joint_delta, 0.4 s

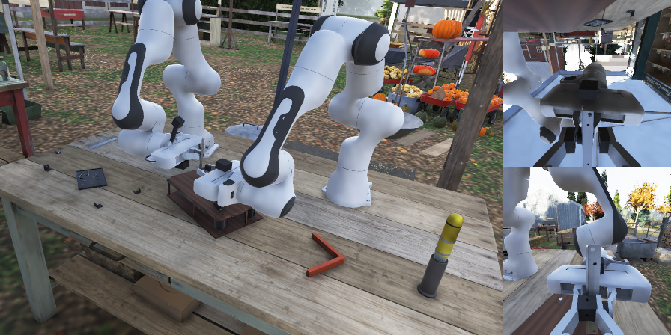R joints 8 18 9 138 103 85 23, 475 -33 222, -5 100 6, 100 5 0, 0. L joints 12 27 7 131 103 85 20, 483 -1 185, -9 -99 7, 100 -9 1, 24. Camera 1263 511 648, -82 -38 -43, -45 89 8

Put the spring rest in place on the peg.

R513461496516475434531500 L485436455534417450436500
